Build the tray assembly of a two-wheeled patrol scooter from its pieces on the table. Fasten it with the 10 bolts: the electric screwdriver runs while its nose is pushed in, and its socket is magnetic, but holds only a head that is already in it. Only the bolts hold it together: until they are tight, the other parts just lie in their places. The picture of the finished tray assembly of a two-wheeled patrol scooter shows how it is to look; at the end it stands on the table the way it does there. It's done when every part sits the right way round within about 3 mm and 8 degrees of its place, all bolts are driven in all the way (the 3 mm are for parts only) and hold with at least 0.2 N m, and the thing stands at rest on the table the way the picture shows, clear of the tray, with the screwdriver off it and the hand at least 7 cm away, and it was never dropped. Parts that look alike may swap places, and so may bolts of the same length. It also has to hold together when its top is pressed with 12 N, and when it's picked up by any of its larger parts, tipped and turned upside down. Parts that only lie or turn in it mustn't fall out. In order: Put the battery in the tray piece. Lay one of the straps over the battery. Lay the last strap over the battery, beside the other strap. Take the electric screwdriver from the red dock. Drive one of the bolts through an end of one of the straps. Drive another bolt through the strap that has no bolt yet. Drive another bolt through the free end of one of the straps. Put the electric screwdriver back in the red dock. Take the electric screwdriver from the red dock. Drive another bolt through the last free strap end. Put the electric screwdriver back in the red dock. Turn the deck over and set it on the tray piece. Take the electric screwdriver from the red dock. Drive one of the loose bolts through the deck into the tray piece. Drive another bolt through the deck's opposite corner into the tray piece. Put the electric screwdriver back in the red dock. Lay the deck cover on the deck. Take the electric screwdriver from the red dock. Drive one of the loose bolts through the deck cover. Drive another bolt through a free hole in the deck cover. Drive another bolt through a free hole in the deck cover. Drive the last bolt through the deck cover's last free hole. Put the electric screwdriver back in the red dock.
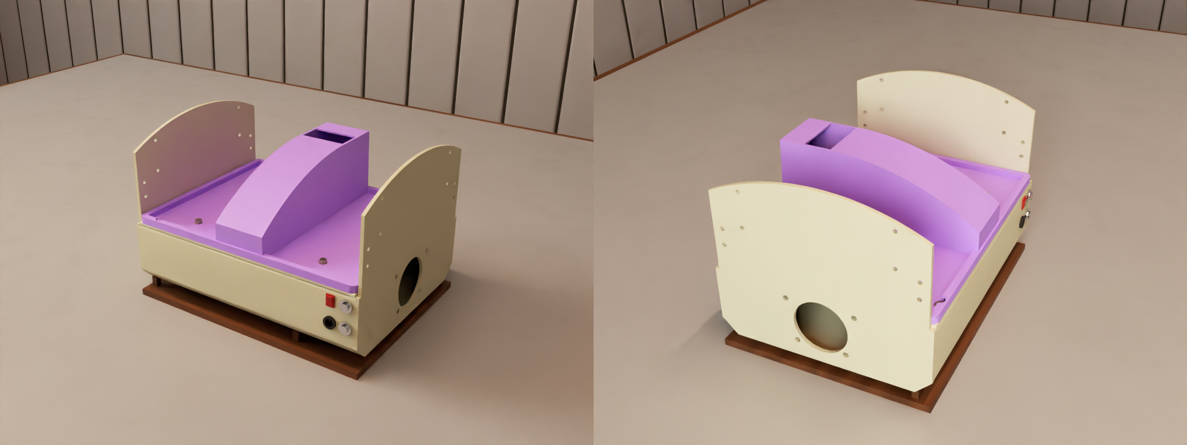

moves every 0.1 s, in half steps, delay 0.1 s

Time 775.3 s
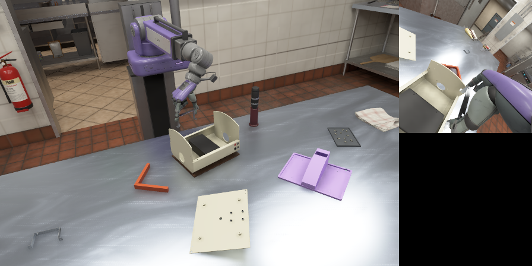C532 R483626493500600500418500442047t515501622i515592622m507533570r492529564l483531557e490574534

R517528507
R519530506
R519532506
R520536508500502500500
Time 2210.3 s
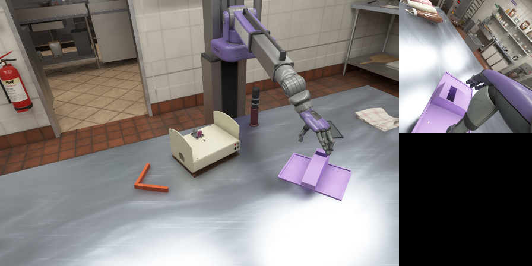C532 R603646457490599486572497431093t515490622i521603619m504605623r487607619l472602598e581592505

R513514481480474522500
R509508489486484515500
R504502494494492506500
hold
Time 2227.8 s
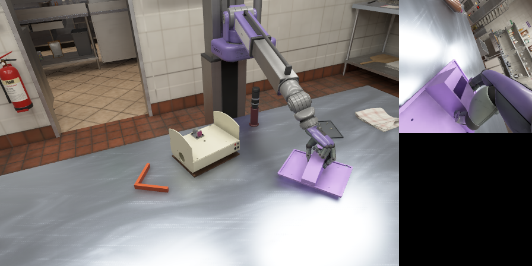C532 R603657449481595474580500440039t515518622i524570623m506572623r492528564l484531557e583602500

R491474505500496500500
R485476507501494502500
R480480511501492502500
R473480513501490502500
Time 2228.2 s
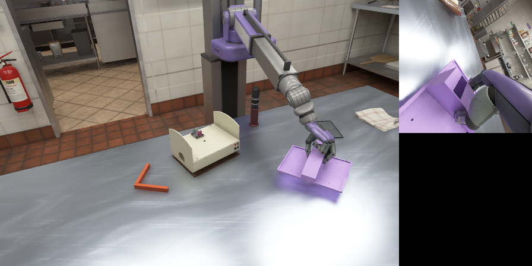C532 R601652450481595474582500443039t515518622i524570623m506572623r492528564l484531557e581598500

R463478521501486502500
R450472527499480504500m500486495
R439466533500476506500
R432462536500476506500
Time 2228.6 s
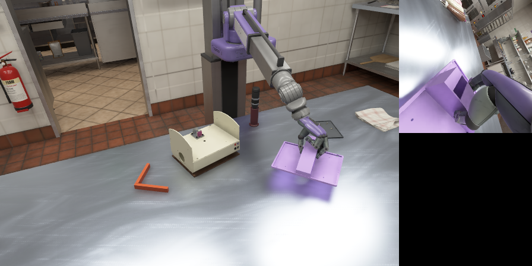C532 R594649454482594472587502451039t515518622i524570623m506572623r492528564l484531557e574595502

R439466531501478504500
R453476524501482504500
R471484514501490504500
R487492506501496502500
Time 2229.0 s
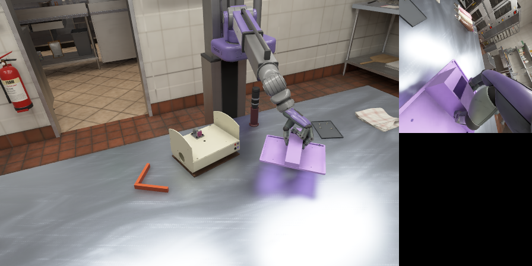C532 R582643460483594469594506465039t515518622i524570623m507572623r492528564l484531557e562589506

hold
hold
hold
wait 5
B500496500
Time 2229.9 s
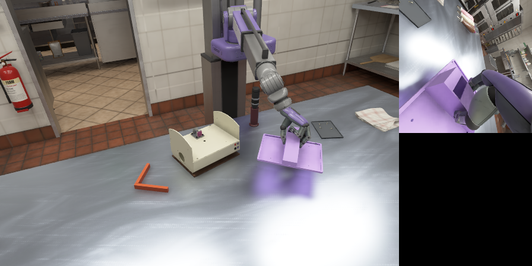C532 R581642460483594470594506466039t515518622i524570623m507572623r492528564l484531557e562588506

B499484500
B499471500
B499465500
Ri499490498 B499471500
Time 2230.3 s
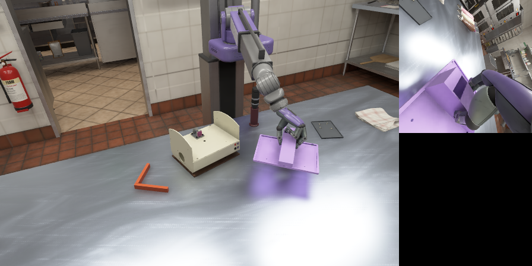C532 R573642458483594470594506466039t515518622i524570623m507572623r492528564l484531557e551588502

B500486500
hold
hold
hold
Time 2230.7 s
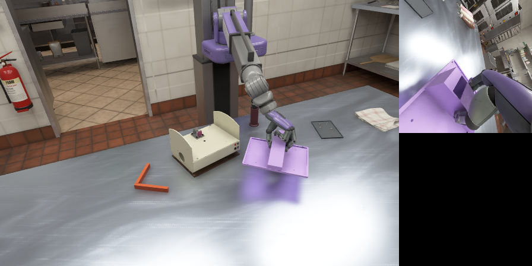C532 R568642456483594470594506466039t515518622i524570623m507572623r492528564l484531557e548588501

hold
hold
hold
hold
hold
